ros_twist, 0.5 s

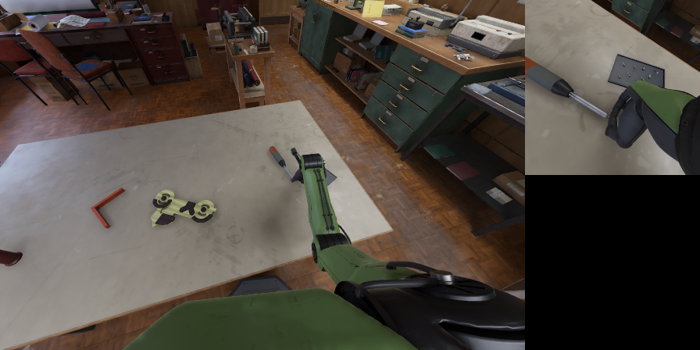R 570 -196 774, 4 47 -88, 44 -80 -41, 0, tips 19 40 106, 19 53 107, 7 45 64, -10 42 57. Base. Head -5 54. Camera 123 -7 1458, 59 -5 -81, -9 -100 0

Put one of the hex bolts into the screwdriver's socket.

twist: {linear: {x: -0.003, y: 0.000, z: -0.001}, angular: {x: 0.00, y: 0.00, z: 0.00}}
gripper: {position: 0.000}
thumb: {thumb_x: 0.000, thumb_y: 0.000, thumb_z: 0.000}
index: {index_x: 0.000, index_y: 0.000, index_z: 0.000}
middle: {middle_x: 0.000, middle_y: 0.000, middle_z: 0.000}
ring: {ring_x: 0.000, ring_y: 0.000, ring_z: 0.000}
cmd_vel: {linear: {x: 0.000, y: 0.000}, angular: {z: 0.000}}
head: {pan: 0.00, tilt: 0.00}
